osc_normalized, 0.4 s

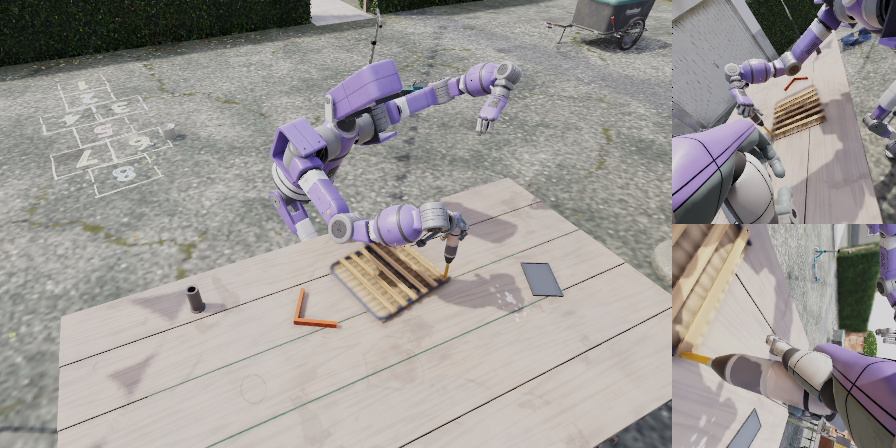R 659 -17 191, 64 43 -64, -67 72 -19, 0, tips 72 92 78, 21 33 80, 5 36 71, -12 43 47. L 431 389 314, 0 0 -100, -19 98 0, 5, tips 18 -33 106, 18 -61 108, 6 -44 75, -10 -40 66. Base. Camera 1062 -961 1063, -55 53 -64, 70 72 -1

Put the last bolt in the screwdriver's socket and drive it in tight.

[0.022, 0.010, 0.000, 0.000, 0.000, 0.000, 1.00, 0.000, 0.000, 0.000, 0.000, 0.000, 0.000, 0.000, 0.000, 0.000, 0.000, 0.000, 0.000, 0.000, 0.000, 0.000, 0.000, 0.000, 0.000, 0.90, 0.000, 0.000, 0.000, 0.000, 0.000, 0.000, 0.000, 0.000, 0.000, 0.000, 0.000, 0.000, 0.000, 0.000, 0.000]
